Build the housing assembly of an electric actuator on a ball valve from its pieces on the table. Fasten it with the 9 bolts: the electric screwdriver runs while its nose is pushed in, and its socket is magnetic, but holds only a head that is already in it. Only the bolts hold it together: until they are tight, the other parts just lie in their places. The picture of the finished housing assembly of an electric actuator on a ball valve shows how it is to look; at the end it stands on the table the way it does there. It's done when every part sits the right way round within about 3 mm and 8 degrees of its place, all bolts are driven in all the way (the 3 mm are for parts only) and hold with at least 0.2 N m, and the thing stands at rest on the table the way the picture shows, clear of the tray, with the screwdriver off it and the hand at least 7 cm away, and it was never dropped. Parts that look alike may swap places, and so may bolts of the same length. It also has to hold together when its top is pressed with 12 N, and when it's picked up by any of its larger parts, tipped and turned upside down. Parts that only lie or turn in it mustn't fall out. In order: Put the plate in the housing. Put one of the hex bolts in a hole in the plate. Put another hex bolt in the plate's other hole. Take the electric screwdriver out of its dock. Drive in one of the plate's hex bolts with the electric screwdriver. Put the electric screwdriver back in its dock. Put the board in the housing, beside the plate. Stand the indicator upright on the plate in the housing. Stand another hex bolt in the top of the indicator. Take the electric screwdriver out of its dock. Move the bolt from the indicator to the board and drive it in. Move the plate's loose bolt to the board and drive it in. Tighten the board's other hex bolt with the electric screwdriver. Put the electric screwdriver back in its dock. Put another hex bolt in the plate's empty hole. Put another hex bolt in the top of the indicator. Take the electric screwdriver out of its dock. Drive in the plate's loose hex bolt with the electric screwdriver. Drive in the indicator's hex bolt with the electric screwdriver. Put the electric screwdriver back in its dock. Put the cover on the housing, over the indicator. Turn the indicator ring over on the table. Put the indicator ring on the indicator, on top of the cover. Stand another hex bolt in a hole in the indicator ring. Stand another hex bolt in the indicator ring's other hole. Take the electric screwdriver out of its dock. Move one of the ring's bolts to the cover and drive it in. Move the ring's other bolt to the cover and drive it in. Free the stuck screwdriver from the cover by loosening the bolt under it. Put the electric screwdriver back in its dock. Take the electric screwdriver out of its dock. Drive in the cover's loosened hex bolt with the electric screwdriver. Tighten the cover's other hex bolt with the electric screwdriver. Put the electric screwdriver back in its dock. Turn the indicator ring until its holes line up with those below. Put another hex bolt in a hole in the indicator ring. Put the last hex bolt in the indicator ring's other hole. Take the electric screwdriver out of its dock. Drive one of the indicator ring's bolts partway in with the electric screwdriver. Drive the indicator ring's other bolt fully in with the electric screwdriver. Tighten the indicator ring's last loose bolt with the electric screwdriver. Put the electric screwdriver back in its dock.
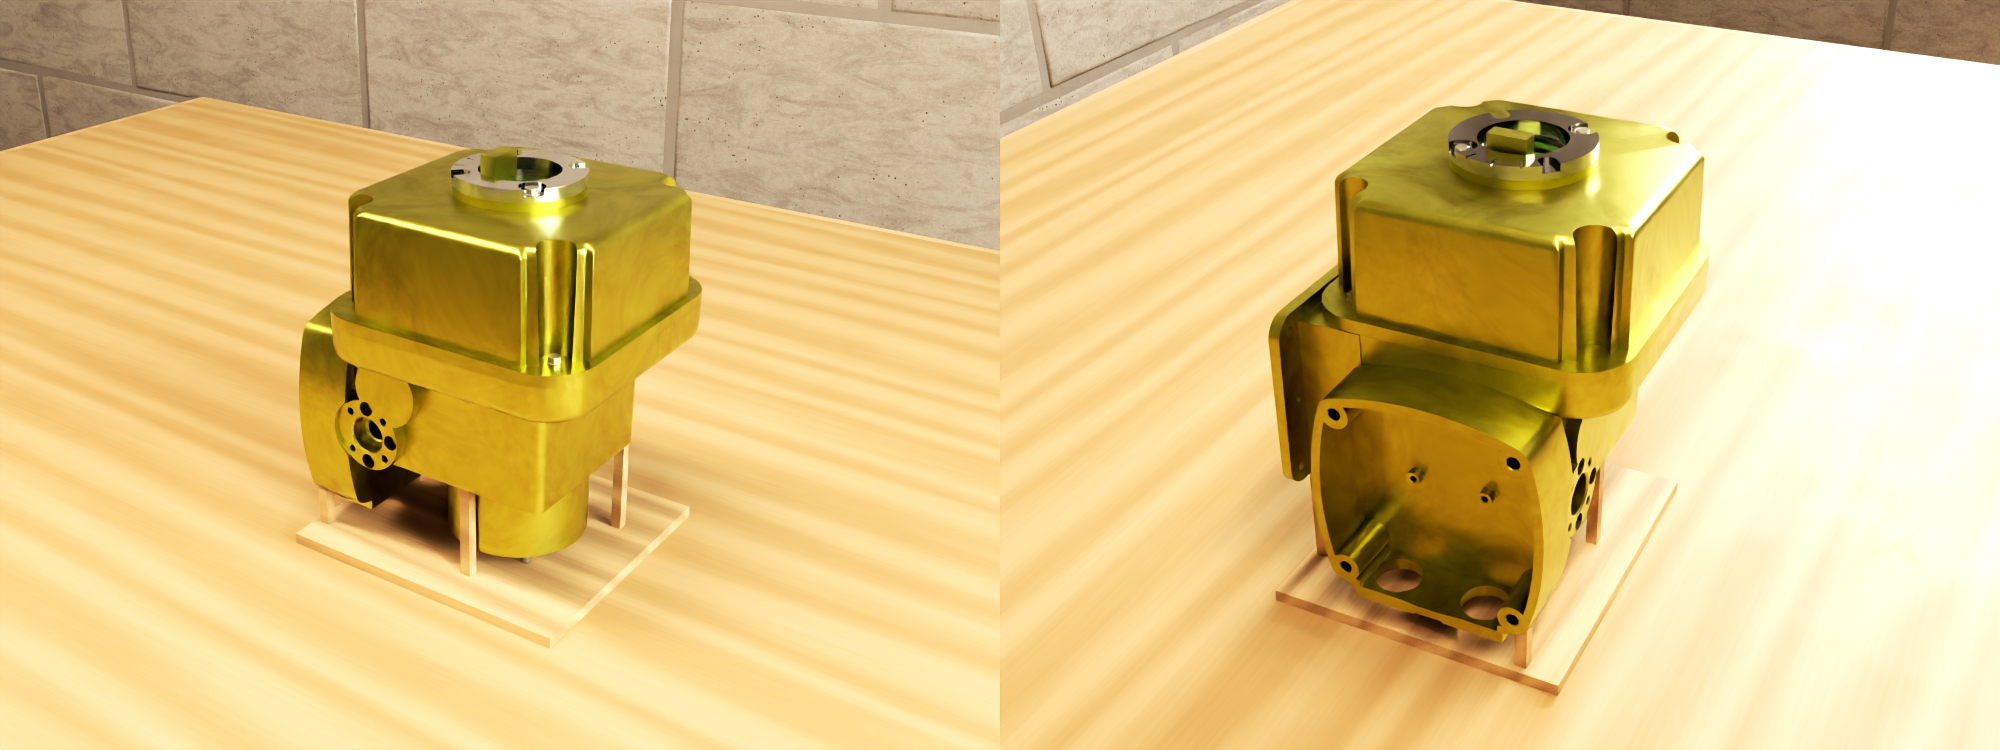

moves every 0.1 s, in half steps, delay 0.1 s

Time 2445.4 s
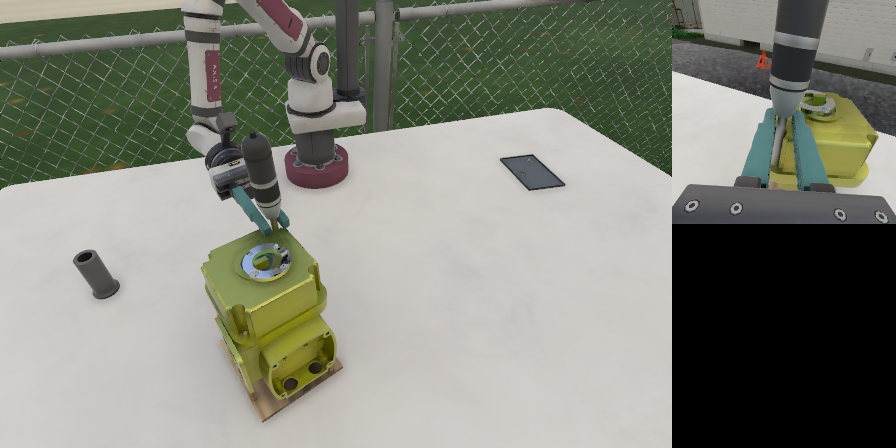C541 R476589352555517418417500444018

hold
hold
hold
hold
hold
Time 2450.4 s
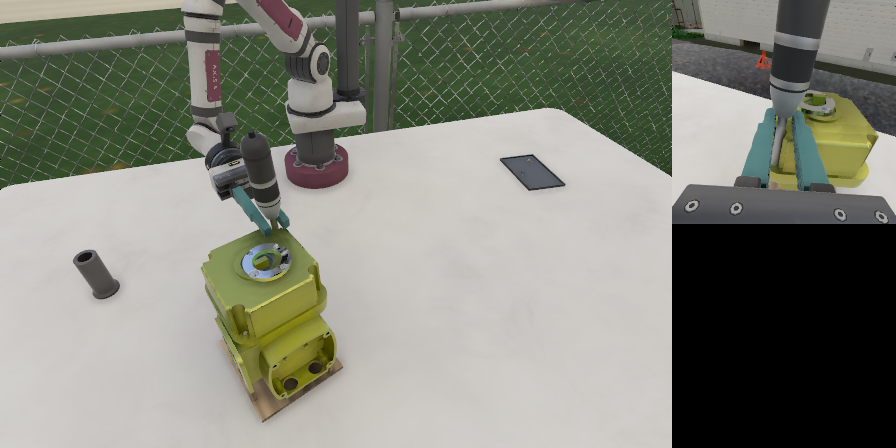C541 R476589352555517418417500444018

hold
hold
hold
hold
hold
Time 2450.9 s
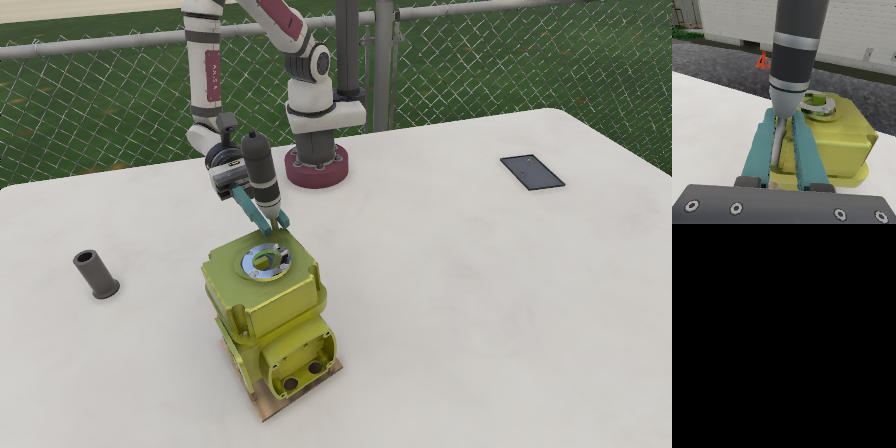C541 R476589352555517418417500444018

hold
hold
hold
hold
hold
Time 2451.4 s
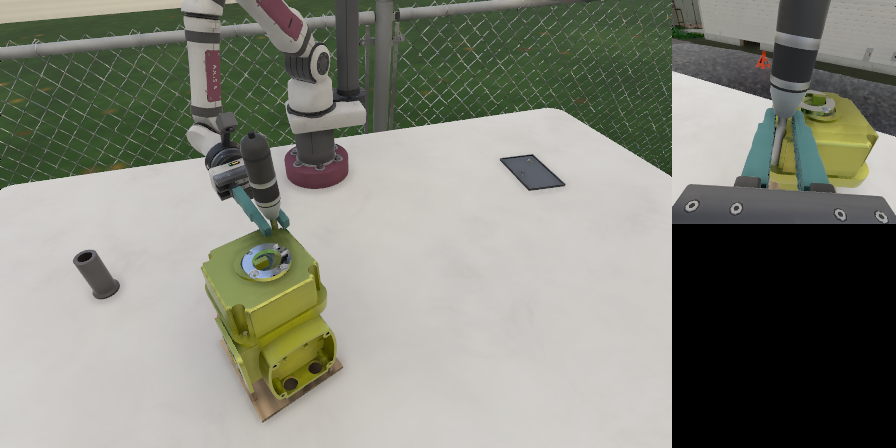C541 R476589352555517418417500444018

hold
hold
hold
hold
hold
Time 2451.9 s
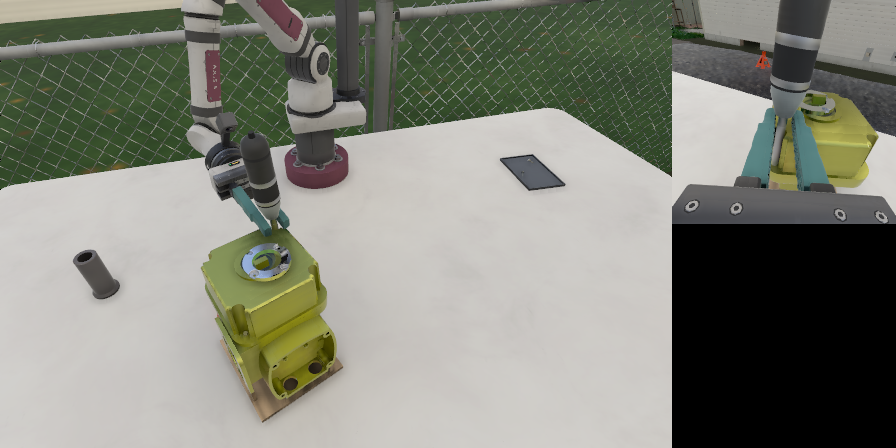C541 R476589352555517418417500444018

hold
hold
hold
hold
hold
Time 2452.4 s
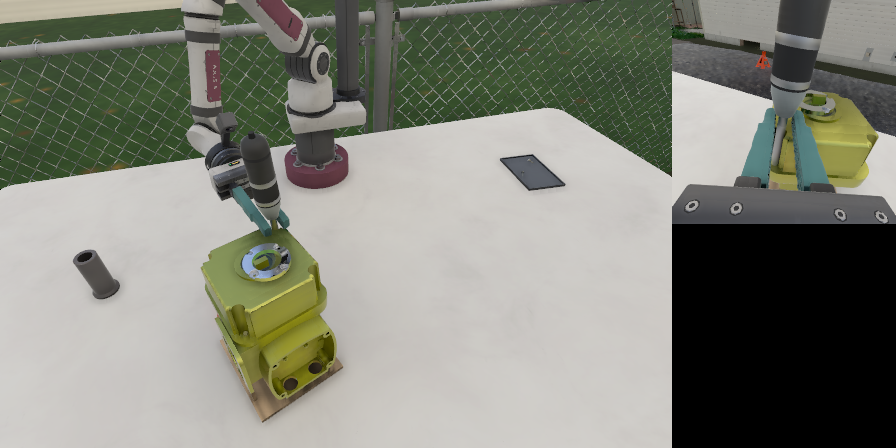C541 R476589352555517418417500444018

hold
hold
hold
hold
hold
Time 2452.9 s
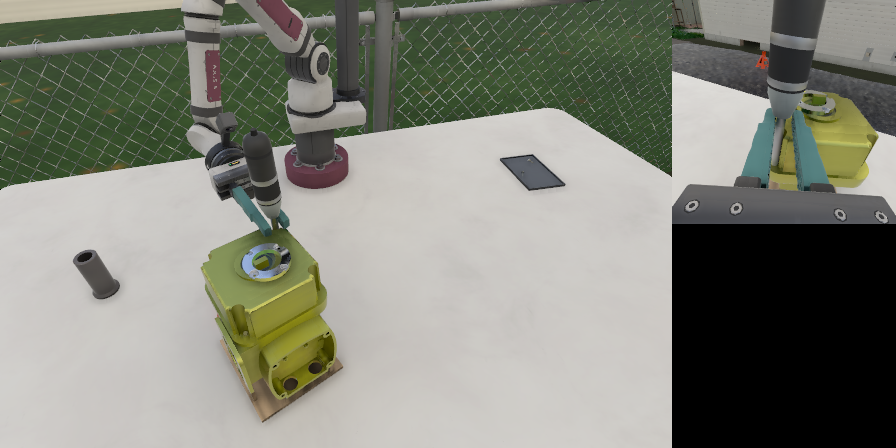C541 R476589352555517418417500444018

hold
hold
hold
hold
hold
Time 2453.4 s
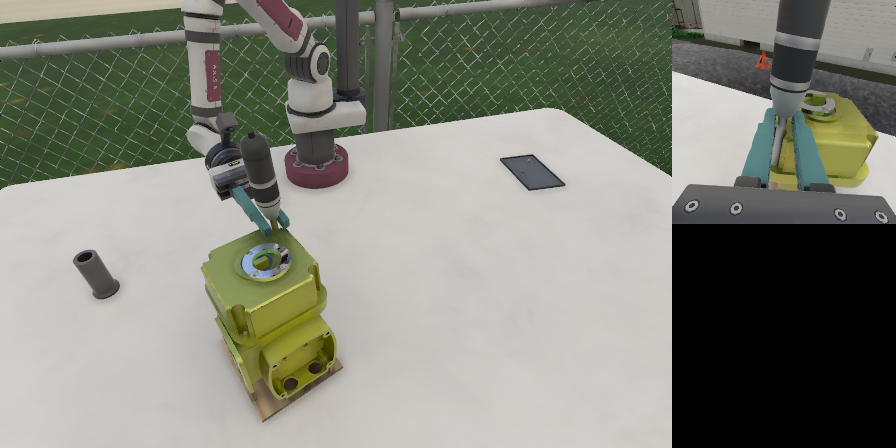C541 R476589352555517418417500444018

hold
hold
hold
hold
hold
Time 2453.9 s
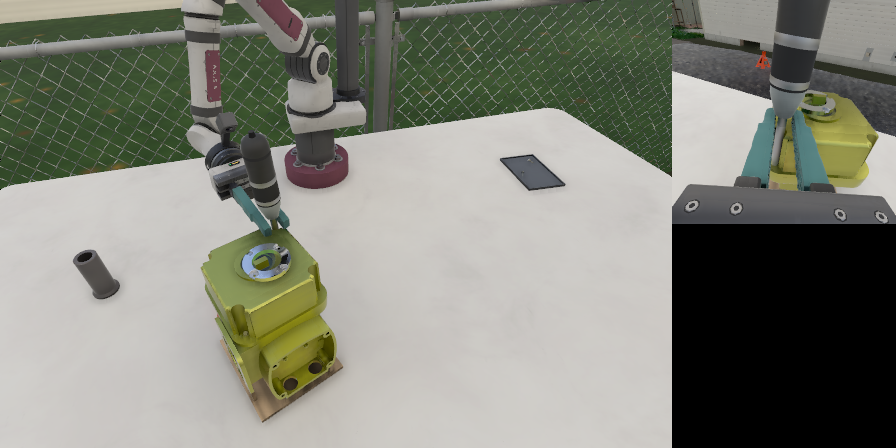C541 R476589352555517418417500444018

hold
hold
hold
hold
hold
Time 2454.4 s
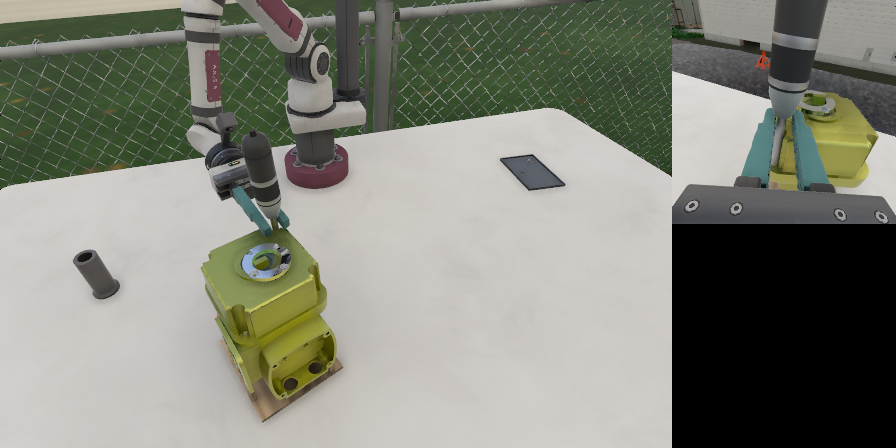C541 R476589352555517418417500444018

hold
hold
hold
hold
hold
